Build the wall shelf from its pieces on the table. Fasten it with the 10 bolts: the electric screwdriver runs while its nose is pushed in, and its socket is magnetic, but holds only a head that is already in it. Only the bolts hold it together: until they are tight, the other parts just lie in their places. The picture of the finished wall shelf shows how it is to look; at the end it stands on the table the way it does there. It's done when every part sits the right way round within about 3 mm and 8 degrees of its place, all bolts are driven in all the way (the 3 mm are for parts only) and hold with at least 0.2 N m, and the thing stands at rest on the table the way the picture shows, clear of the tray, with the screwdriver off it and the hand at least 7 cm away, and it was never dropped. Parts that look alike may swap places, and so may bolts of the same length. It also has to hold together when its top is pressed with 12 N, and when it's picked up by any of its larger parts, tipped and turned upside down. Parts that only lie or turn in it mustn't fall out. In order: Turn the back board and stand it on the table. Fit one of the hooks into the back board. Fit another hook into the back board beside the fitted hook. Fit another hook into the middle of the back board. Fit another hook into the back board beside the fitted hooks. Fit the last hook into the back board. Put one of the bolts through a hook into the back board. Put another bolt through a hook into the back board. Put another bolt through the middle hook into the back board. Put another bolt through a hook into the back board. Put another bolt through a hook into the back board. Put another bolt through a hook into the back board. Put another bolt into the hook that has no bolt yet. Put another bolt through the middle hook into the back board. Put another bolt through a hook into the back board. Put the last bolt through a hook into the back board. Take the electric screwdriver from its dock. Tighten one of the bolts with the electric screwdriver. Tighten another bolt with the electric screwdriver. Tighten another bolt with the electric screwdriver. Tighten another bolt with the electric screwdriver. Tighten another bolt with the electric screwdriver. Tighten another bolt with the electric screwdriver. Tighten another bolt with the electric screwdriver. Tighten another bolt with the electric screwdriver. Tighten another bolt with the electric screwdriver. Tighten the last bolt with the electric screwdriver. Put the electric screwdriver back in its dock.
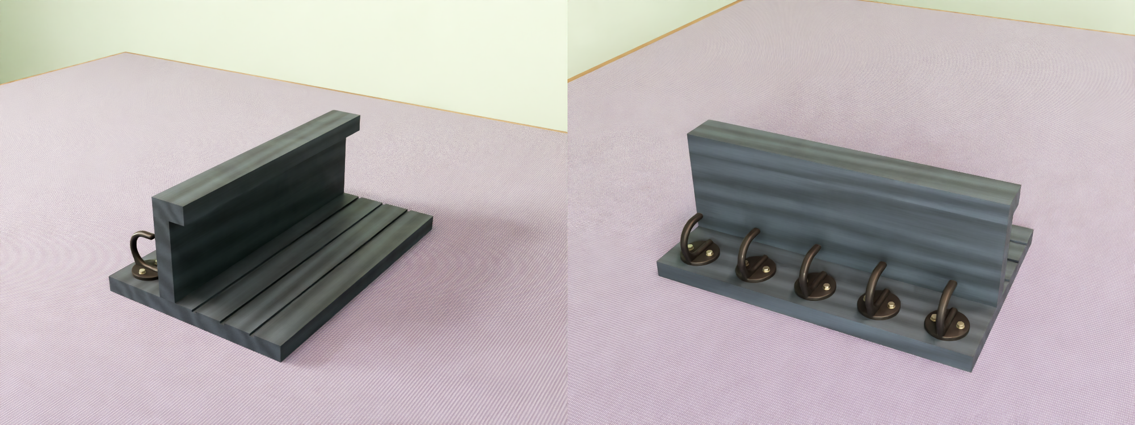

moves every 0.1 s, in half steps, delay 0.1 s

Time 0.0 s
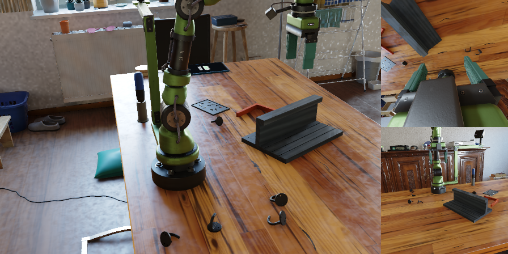C527 R573592523500600500521500402094e496546516

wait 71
R500498503
R501496510500498500500
R503498521500496500468
R507506537500492500500
R510520556500488500500
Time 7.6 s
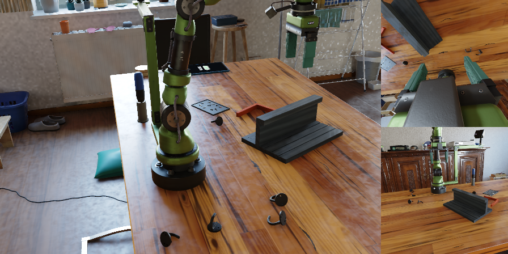C527 R573591525499600500523500403094e497546516

R512536570500484500500
R515550579500484500500
R515562579500484500500
R514570577500482500500
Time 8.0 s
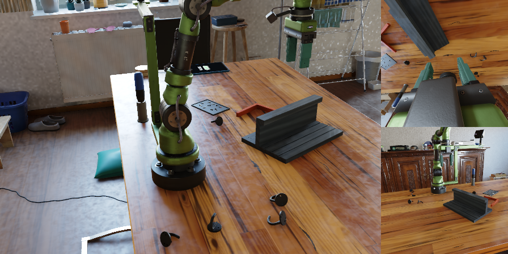C527 R576598539499600499533500405062e501547519

R514572574501482499500
R514572571501482499500
R514572569501484499500
R513576567500484500500
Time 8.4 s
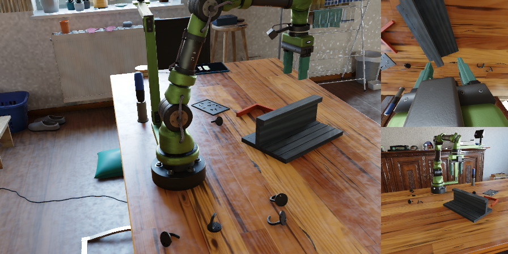C527 R579614555499600499545500411062e508550523

R511582566500482500500
R512584557501482499500
R509580546501486499500
R508568533501490499500
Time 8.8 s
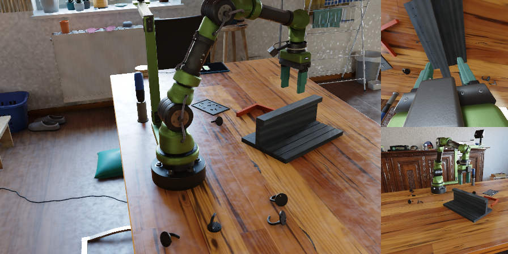C527 R581631568499600499556500417062e517555529

R506552519501494499500
R504534507500496500500
R501516501
hold
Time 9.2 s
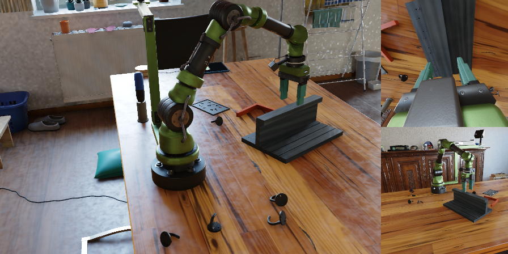C527 R583643573500600499560500420062e522558532

hold
hold
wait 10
R500502500
R499510501
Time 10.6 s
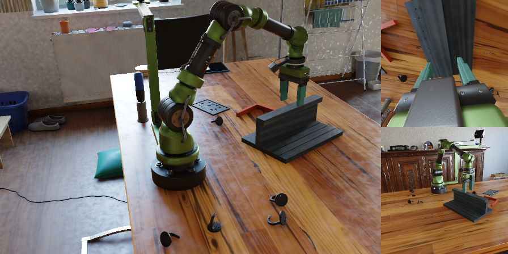C527 R583643573500600499560500420062e522558532

R499522501
R500534503
R500542503
R499538501
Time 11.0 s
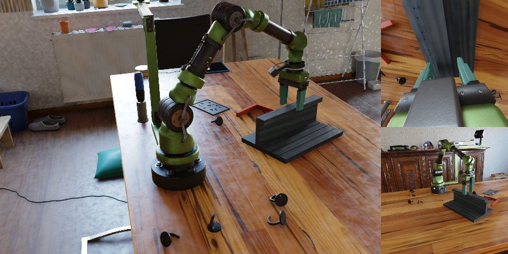C527 R583648573499600499560500420062e524559533

R497526500
R499514499
hold
hold
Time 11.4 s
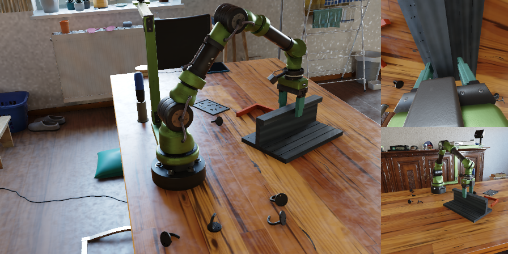C527 R582653573500600499560500420062e525561534

R500500500500500500460
R500500500500500500460
R500500500500500500460
hold
R500500500500500500460
R500500500500500500460
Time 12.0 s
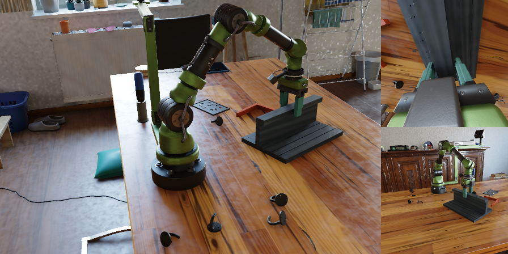C527 R582653573500600499560500420045e525561534

R500500500500500500490
R500500500500500500490
R500500500500500500490
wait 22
R500498500
R500496500
R501490499500496500500
R504482496500490500500
R509474492500478500500
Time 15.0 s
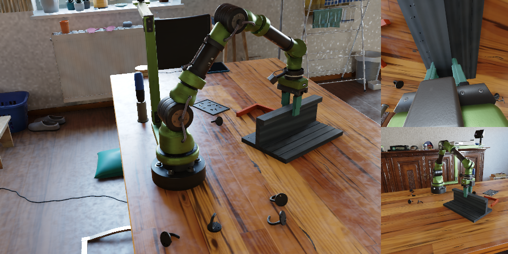C527 R582653573500600499561500421036e525561534

R516472485501470499500
R521468478501462499500
R524470473500454497500
R528478469500446497500
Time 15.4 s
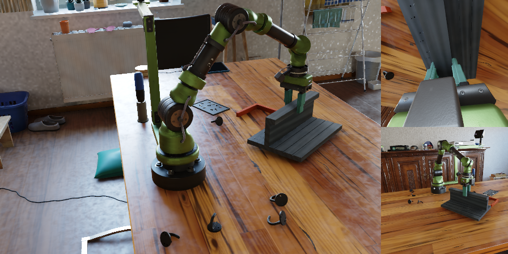C527 R585649570499600499577500436036e526560531

R531486463501442499500
R534490460500442500500
R532496460499442499500
R529502463499444499500
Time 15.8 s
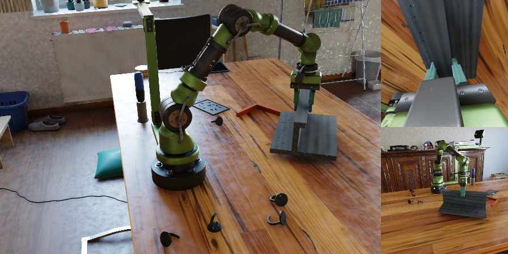C527 R591647562499600500597500474036e529561526

R528506466501446499500
R524508470500454500500
R518510475499462499500
R512514484500472500500
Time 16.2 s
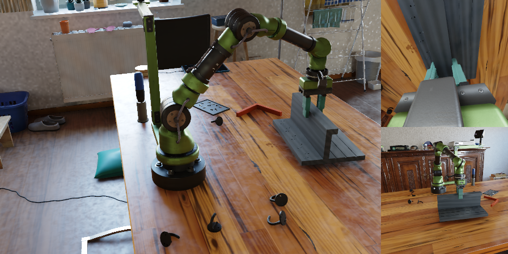C527 R597649555500600500599500514036e532563522

R506514492500482500500
R503510494500490500500
R500506497
R501500499
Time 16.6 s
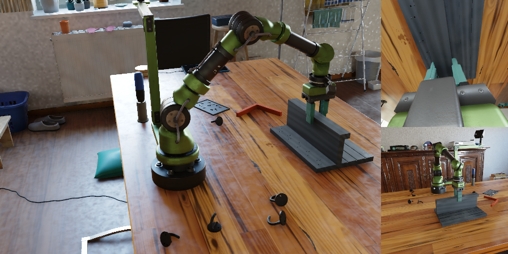C527 R599653552501600499595500530036e534565521

hold
R500498500
hold
hold
hold
hold
hold
hold
hold
hold
hold
hold
hold
hold
R501500499
R501502499
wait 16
R501504499
R503506500
R503508500
hold
hold
hold
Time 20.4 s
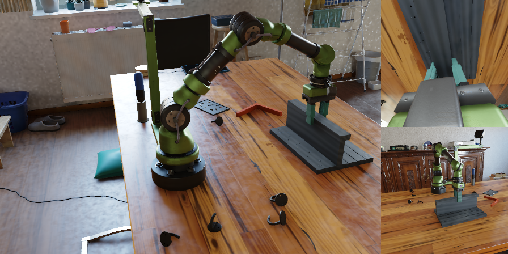C527 R599653552500600500595500530036e535565520

hold
hold
hold
hold
hold
hold
hold
hold
hold
hold
R503510500
R503512500
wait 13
R503520500499498499522
hold
hold
hold
hold
hold
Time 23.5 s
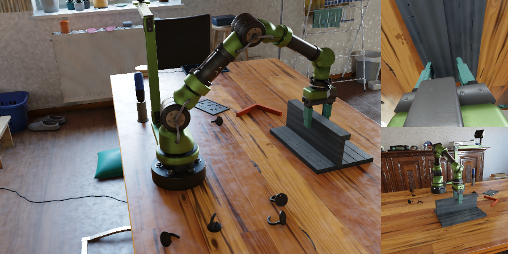C527 R599656552500600499595500531058e536566521

hold
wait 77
R500498500
R500492500
R500482500
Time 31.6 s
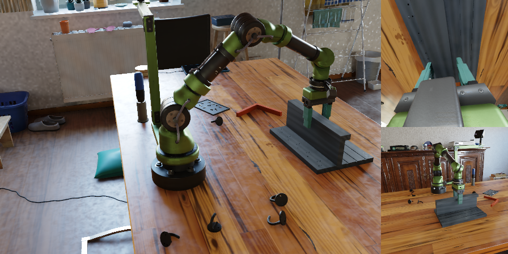C527 R599656552500600499595500531058e536566521

R500472500
R496462496501504501500
R492454485503508500500
R486454472503516500464
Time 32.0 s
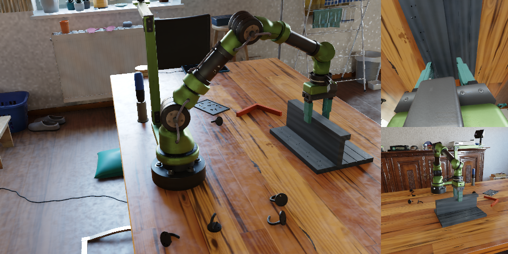C527 R599650552500600499595500530058e534564520

R472462452504530502500
R465472432506540503500
R458484419507546505500
R454496414508548506500
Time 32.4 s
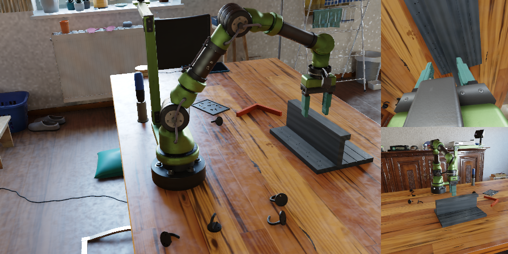C527 R594642542500600503599499510058e525557516

R454504412508550506500
R454508412507550507500
R453512413507550507500
R453516413507550507500
